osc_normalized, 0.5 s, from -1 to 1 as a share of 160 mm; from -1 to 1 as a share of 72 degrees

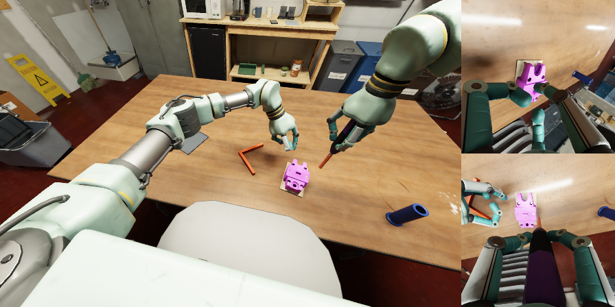R 460 -221 250, 0 0 -100, -70 -72 0, 25, tips 0 -18 145, 20 13 146, -18 10 145. L 543 -134 113, -16 -58 -80, 54 -73 43, 9, tips 0 0 147, 17 -10 108, -16 -9 109. Base. Camera 102 15 566, 61 14 -78, 22 -98 0

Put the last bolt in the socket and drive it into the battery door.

[0.000, 0.000, 0.000, 0.000, 0.000, 0.000, 0.85, 0.000, 0.000, 0.000, 0.000, 0.000, 0.000, 0.003, 0.008, 0.003, 0.000, 0.000, 0.000, 0.000, 0.000, 0.000, 0.87, 0.000, 0.000, 0.000, 0.000, 0.000, 0.000, 0.000, 0.000, 0.000, 0.000, 0.000, 0.000]
